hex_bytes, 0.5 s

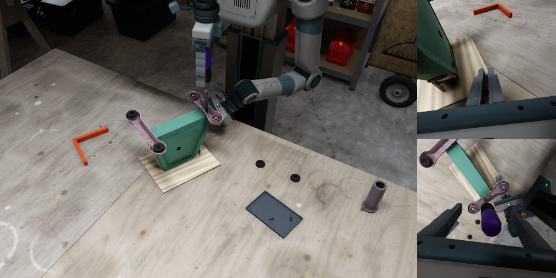R -7 643 942, -1 100 -1, 19 2 98, 110. L -72 954 1005, -80 55 -25, -29 1 96, 8. Base. Camera 976, 0 70 72, 100 0 0

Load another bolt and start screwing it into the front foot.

7EF8157D6800800800244800800800800800800EDF800800800
